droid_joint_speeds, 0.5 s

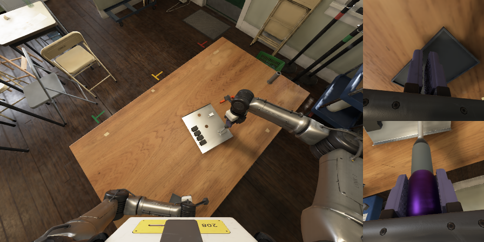R joints 60 50 -81 104 74 -93 25, 451 -278 262, -20 -10 -97, 47 -88 -1, 36. L joints 5 14 -98 105 2 -88 14, 27 -37 49, 1 -5 -100, -99 -12 0, 7. Torso joints 520. Base. Head 0 69. Camera 216 0 883, 36 0 -93, 0 -100 0

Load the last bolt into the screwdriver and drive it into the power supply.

[0.00, 0.00, 0.00, 0.00, 0.00, 0.00, 0.00, 1.00, 0.22, -0.04, -0.16, -0.01, 0.39, 0.02, -0.63, 0.79, 0.000, 0.000, 0.000, 0.000, 0.00, 0.00]
